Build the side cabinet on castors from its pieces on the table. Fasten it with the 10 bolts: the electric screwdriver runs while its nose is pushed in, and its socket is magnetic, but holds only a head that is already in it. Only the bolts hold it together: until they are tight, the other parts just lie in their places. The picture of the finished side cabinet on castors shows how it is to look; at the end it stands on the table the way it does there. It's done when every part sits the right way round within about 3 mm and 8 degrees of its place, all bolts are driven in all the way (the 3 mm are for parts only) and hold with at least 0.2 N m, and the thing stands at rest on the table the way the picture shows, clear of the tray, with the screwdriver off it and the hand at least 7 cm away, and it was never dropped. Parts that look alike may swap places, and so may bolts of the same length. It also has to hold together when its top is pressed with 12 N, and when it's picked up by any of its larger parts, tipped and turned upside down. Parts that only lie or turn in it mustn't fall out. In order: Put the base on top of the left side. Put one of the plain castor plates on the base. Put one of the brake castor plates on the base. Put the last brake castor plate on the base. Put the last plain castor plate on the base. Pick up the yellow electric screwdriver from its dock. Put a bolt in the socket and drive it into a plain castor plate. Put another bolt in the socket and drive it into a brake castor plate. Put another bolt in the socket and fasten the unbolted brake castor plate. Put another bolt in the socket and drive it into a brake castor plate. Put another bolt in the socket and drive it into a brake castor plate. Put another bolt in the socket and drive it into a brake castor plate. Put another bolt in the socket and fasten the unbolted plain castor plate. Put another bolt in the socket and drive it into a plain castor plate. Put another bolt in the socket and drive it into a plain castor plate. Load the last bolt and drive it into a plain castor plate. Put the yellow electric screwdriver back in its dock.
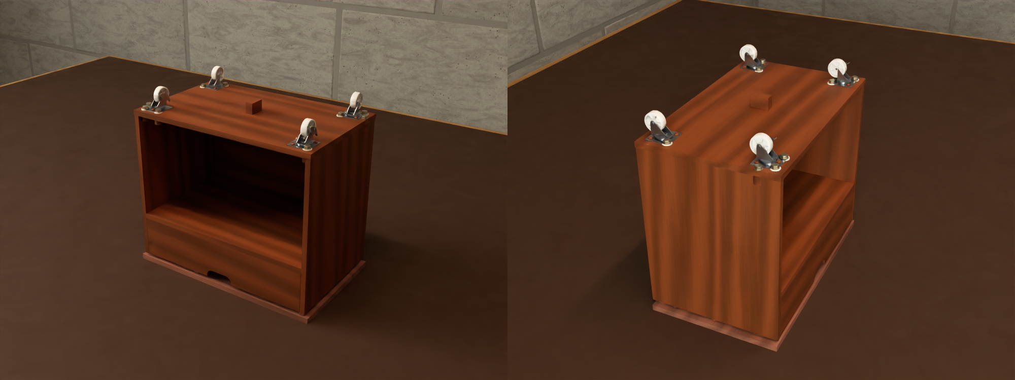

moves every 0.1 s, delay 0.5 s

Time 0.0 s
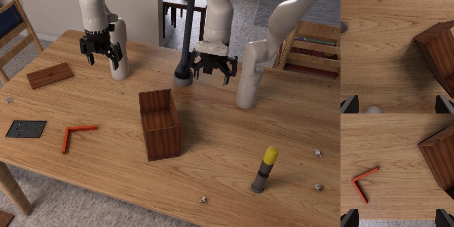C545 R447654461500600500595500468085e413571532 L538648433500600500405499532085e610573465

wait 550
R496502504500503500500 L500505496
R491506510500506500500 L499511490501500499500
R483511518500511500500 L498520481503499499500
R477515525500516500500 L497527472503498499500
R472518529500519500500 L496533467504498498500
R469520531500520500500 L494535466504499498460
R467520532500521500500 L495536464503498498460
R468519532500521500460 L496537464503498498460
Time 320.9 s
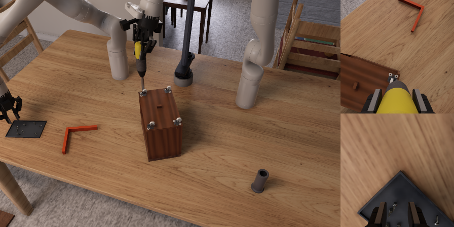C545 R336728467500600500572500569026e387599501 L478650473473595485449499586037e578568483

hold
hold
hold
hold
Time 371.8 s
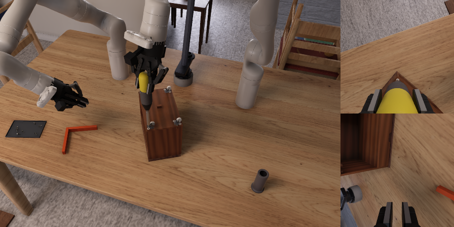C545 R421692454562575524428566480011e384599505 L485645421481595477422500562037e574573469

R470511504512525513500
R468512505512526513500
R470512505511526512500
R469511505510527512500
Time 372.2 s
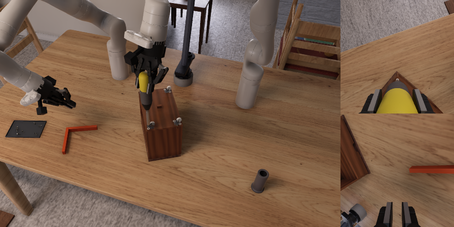C545 R407697455554582520416550522011e387596506 L485645421481595477422500562037e574573470

R469511505510527512500
R470511504509527512500
R469512504508528512500
R469512505507528511500
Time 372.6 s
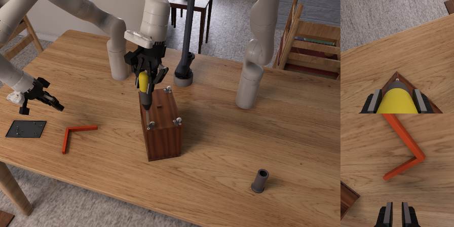C545 R394702457545587517425527561011e389594505 L485645421481595477422500562037e574573470

R469512505506528511500
R470513505506529510500e501501498
R470512505505529510500
R469513506505529510500
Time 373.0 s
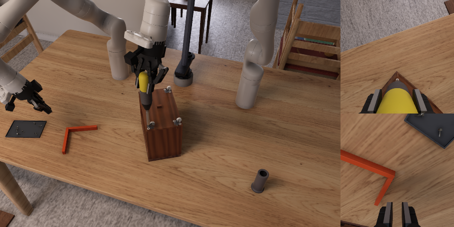C545 R381707459536592514454505589011e391594504 L485645421481595477422500562037e574573470

R470513504503529510500
R470515504502530509500
R470515506502530509500
R471516506502530509500
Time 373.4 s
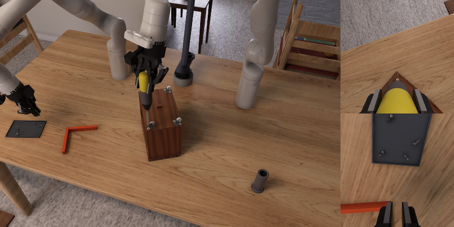C545 R367712461526596509496491600011e392594503 L485645421481595477422499562037e574573469

R472516505500529509500
R474518504499529508500
R478518504499526506500
R485514502499518505500
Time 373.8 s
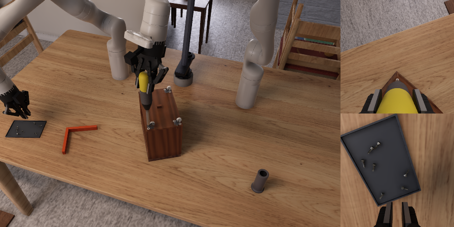C545 R354718463516599505542489590011e393596500 L485645421481595477422499562037e574573470

R490507501499511504500
hold
hold
hold
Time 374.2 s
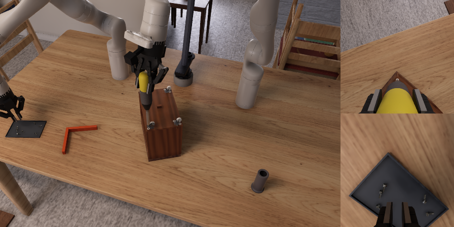C545 R342725465505600502578495562011e393599496 L485645421481595477422499562037e574573470

hold
hold
hold
hold
